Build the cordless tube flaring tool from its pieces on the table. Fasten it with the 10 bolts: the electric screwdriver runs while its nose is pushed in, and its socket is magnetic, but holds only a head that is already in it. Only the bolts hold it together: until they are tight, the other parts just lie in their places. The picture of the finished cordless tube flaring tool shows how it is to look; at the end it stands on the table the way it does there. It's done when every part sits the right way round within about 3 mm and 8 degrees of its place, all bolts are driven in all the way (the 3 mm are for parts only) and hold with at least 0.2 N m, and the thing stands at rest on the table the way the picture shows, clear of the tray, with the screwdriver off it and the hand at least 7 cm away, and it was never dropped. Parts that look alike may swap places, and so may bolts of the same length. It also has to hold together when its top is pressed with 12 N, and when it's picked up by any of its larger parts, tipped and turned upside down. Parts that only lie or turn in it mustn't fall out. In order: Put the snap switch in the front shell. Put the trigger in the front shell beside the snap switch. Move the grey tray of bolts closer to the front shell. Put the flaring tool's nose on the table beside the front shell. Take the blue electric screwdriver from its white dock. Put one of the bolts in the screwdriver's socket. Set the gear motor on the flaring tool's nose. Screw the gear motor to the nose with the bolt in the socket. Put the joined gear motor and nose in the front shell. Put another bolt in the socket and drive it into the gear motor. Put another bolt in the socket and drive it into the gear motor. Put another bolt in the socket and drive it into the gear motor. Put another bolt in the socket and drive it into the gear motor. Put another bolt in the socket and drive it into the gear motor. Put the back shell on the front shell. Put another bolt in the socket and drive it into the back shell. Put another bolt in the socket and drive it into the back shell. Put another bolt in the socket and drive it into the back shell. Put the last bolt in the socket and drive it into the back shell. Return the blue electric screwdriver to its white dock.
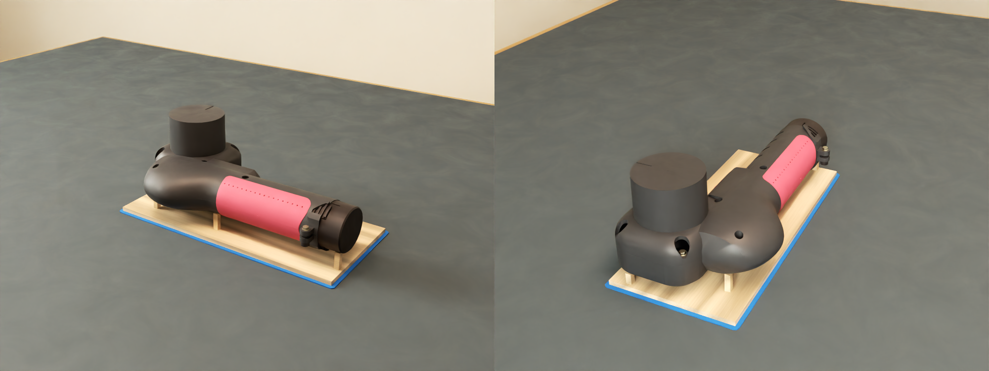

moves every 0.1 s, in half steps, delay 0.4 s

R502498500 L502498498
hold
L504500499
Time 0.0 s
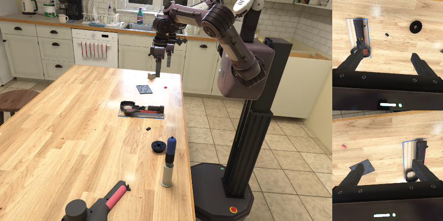C529 R514613604500600500497500400110e579521641 L499597518500600500498500400110e549526461

L504500499
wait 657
R504496497 L502496500
R504488497e495488497 L502488500e496490503
R502474498e493474497 L504474497e496476503
R502460500e493462497 L504462497e498462502
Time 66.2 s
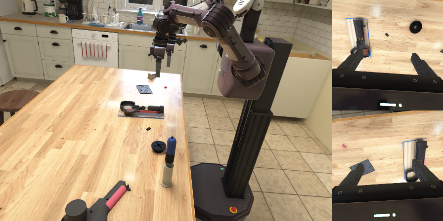C529 R514612604500600500497500400110e579521641 L499597518500600500497500400110e549526461

R504450499e493452497 L504452497e496452503
R504442497e493442497 L504442499e496444503
R502438498e491434497 L502436500e494436503
R502436500e488430500 L502436498e492432501
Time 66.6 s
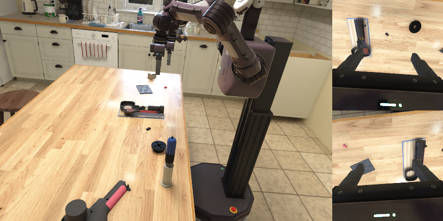C529 R514608604500600500497500400110e579519641 L499593518500600500497500400110e549523461

R502436500e487426504 L502438498e487430498
R502440498e483426507 L502442500e485430495
R502450500e479428510 L502450498e481434493
R504462499e480436512 L502462498e478444492
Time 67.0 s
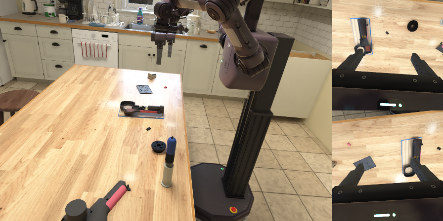C529 R514595604500600500497500400110e580508640 L499580518500600500497500400110e550512462

R504474499e480450512 L502474500e478456490
Re480466512 Le480472491
hold
R502498498 L502500498
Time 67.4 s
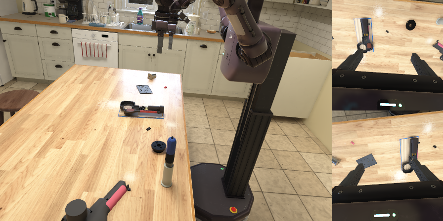C529 R514583604500600500497500400110e581497639 L499568518500600500497500400110e551500463

hold
hold
hold
hold
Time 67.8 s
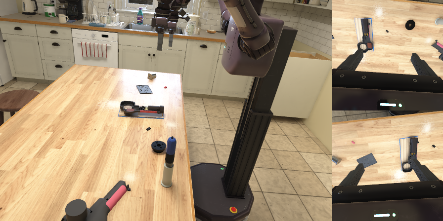C529 R514582604500600500497500400110e579490641 L499567518500600500498500400110e548495461

hold
B500497500
B501488500
L504498501 B503475500
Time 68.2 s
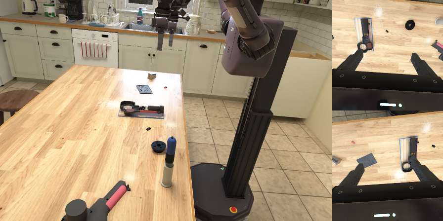C529 R514581604500600500497500400110e579490641 L499566518500600500498500400110e549495461

B504463500
B505455500
B505453500
B505456500
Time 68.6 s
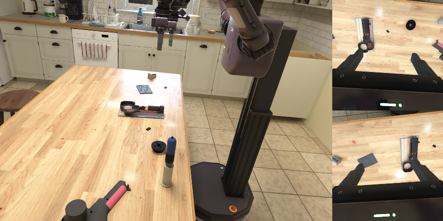C529 R514581606500600501497500400110e579490643 L499566519500600500498500400110e549495463

B504464500
B502476500
B501490500
hold
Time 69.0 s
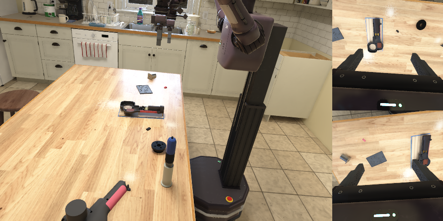C529 R512582628500600499497499400110e577491662 L497566542500600499497499400110e547495482

hold
hold
R501502508
hold
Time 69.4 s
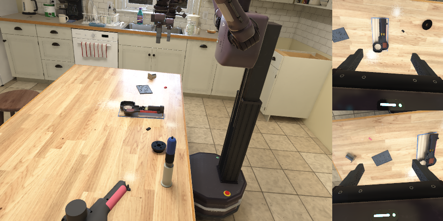C529 R511581637500600500497500400110e576490673 L497566550500600499497499400110e546495492

hold
hold
hold
hold
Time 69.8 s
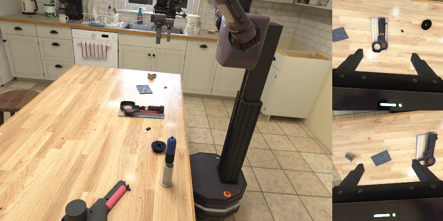C529 R511581635500600500498500400110e576490672 L497566549500600500498500400110e546495493

hold
hold
hold
hold
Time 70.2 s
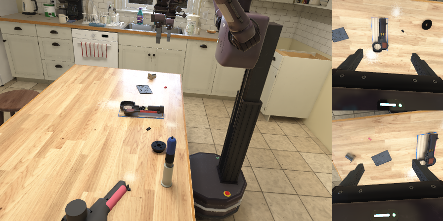C529 R511581636500600500497500400110e576491673 L497566550500600500497500400110e546495493

R502498502
R499498506498498502500
R497498515497496505500
R494496523497494507500
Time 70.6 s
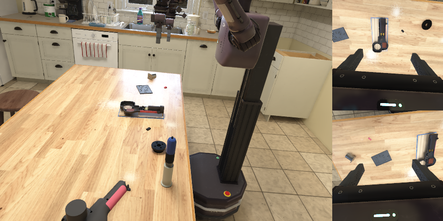C529 R511581636500600500497500400110e576491673 L497566550500600500497500400110e546495493

R491496532496490511500
R491498540496488513500e526510520
R492500544494486513500
R490502548495484515500e534518529
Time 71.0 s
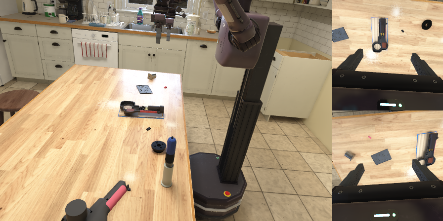C529 R510581638498600498500498400110e578491674 L497566549500600500497500400110e546495493

R491506552495482517500
R491512550493478519500
R492518548494476521500e539540536
R492524544496472523500
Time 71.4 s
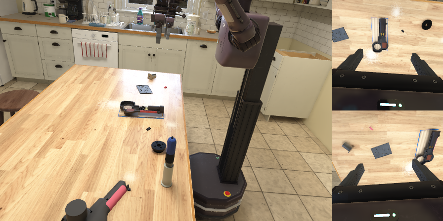C529 R508581648488599493510494401110e584494680 L497566550500600500497500400110e546495493

R492530536496470525500
R492540526499468527500
R493546518501466526500e525570536
R492554510503466526500e516578534
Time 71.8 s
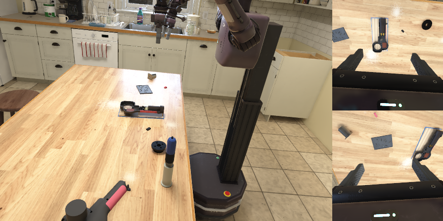C529 R505585660475596485528492404110e594502688 L497566550500600500497500400110e546495493

R493562505506468523500e509576527
R501570504511470518500e502572522
R507576505516470511500e495570519
R516584507521470506500e488566514
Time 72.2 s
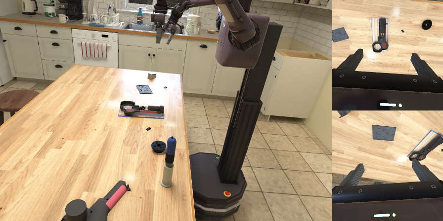C529 R503595665462589475553499415110e602516696 L497566550500600500497500400110e546495493

R521588504523468502500e484564511
R522586498524466500500e477560506
R527588491526462495500
R528582485526458495500
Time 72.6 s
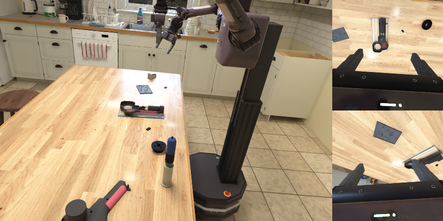C529 R503611667458587474571513431110e603531701 L497566550500600500497500400110e546495493

R525576481526456495500
R525572479528454495500e461546497
R525564481527452493500e459536495 Le497502507
R523556484525452493500
